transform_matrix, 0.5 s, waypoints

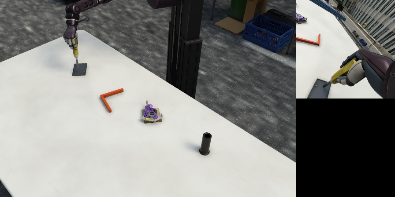R 556 -5 185, -1 14 -99, 49 87 11, 21, tips 12 13 104, 20 45 105, 5 47 105, -8 36 47, -18 35 42. Base. Camera 694 1565 1164, -25 -70 -66, -94 34 1
matrix: -0.873 0.488 -0.014 0.556 0.482 0.866 0.136 -0.005 0.079 0.112 -0.991 0.185; gripper: 0.021; thumb: 0.012 0.013 0.104; index: 0.020 0.045 0.105; middle: 0.005 0.047 0.105; ring: -0.008 0.036 0.047; little: -0.018 0.035 0.042
base: 0.000 0.000 0.000

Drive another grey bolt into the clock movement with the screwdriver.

matrix: -0.873 0.487 -0.017 0.538 0.480 0.866 0.138 0.001 0.082 0.112 -0.990 0.181; gripper: 0.006; thumb: 0.012 0.025 0.102; index: 0.019 0.041 0.104; middle: 0.005 0.039 0.101; little: -0.018 0.034 0.043
